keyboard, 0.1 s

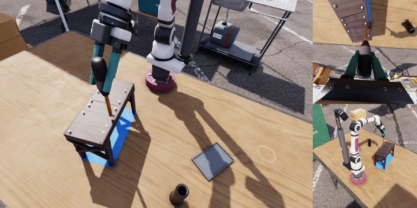R -122 275 296, -27 86 -44, 85 0 -53, 34. Camera 619, 5 76 65, 100 -7 0

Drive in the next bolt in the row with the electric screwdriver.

> w1 x34
